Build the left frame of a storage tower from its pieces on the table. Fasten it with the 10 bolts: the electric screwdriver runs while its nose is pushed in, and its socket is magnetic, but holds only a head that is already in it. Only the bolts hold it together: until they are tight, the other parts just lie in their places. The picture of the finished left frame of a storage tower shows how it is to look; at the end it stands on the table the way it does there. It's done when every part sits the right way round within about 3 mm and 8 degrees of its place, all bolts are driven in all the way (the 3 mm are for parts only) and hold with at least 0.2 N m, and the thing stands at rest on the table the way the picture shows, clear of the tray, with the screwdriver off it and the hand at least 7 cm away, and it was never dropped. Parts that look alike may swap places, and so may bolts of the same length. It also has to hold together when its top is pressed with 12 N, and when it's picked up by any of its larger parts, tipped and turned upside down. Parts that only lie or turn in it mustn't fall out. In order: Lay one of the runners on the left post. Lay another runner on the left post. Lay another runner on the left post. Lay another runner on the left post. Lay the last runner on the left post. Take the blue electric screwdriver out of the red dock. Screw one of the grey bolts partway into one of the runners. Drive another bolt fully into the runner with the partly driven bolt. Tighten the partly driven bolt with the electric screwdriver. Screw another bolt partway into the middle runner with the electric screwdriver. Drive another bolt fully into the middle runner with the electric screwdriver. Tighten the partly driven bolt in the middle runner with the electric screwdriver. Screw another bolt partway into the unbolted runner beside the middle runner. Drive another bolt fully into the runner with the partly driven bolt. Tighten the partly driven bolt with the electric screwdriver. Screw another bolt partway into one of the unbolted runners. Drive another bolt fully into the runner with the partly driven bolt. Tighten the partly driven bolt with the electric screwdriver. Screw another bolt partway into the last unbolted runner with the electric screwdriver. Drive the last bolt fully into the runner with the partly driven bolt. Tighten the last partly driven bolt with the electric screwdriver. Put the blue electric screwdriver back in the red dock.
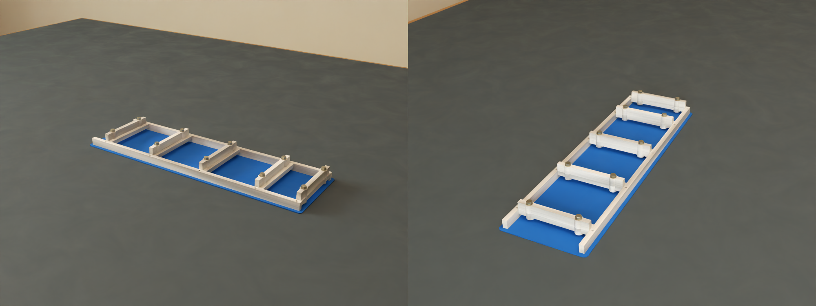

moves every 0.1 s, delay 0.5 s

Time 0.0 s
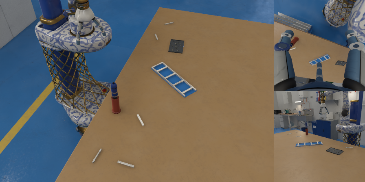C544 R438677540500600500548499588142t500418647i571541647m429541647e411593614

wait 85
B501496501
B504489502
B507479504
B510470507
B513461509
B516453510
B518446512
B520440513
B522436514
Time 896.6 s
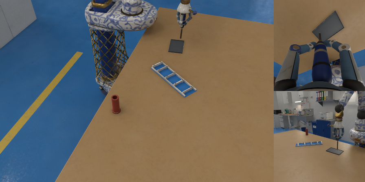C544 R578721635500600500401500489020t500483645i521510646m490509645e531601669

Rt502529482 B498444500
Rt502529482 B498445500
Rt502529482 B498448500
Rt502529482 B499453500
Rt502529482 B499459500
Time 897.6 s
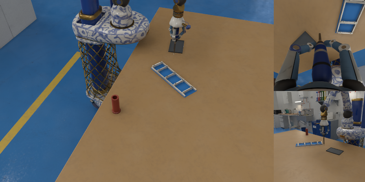C544 R561721592500600500401500489020t500483645i521510646m490509645e514601626

Rt502529482
Rt502529482
Rt502529482
Rt502529482
Rt502529482
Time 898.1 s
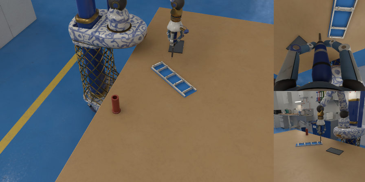C544 R557721584500600500401500489020t500483645i521510646m490509645e510601617

Rt502529482
Rt502529482
Rt502529482
Rt502529482
R500498497t502529482
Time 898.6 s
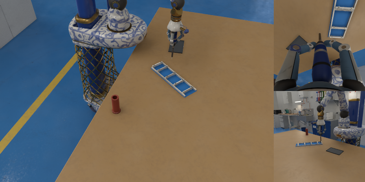C544 R557721584500600500401500489020t500483645i521510646m490509645e510601617

R501496492t502529482
R502495483500498500500t502529482
R503494472500495500500t502529482
R504494461500490500500t502529482
R505495452500485500500t502529482
R506497447499480500500t502529482
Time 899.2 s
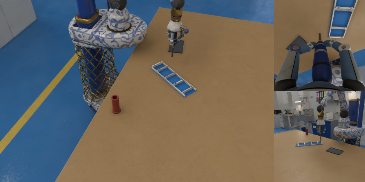C544 R558720583500600500401500489020t500483645i521510646m490509645e510601617

R506498447499477499500t502529482
R506499447499476499500t502529482
R505499447500476499500t502529482m528482477
R506499446499476500500t502529482
R507498446499476499500t502529482
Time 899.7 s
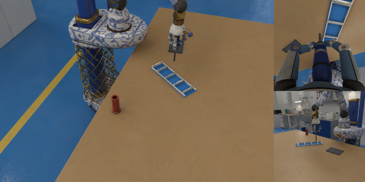C544 R559718567500600500403500475020t500483645i521510646m490509645e513604610

R507499448499477499500t502529482
R507500451499478499500t502529482
R506502458499482499500t502529482
R504504467499487499500t502529482
R503505478499492500500t502529482m527481477
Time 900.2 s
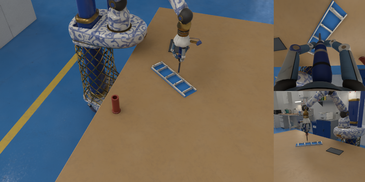C544 R561718539500600500422501437020t500483645i521510646m490509645e517613593

R502505487499496500500t502529482
R502504494t502529482
R501503497t502529482
Rt502529482
R500500499t502529482
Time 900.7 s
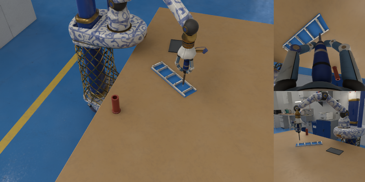C544 R564719516501600500448501414020t500483645i521510646m490509645e519626577

Rt502529482
Rt502529482
Rt502529482
Rt502529482
Rt502529482
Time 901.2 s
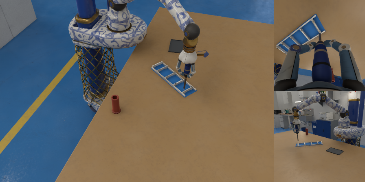C544 R565721512501600500452500413020t500483645i521510646m490509645e520630575

Rt502529482
Rt502529482
Rt502529482
Rt502529482
Rt502529482
Rt502529482
Rt502529482
Rt502529482
Rt502529482
Rt502529482
Rt502529482
Rt502529482 B502501500
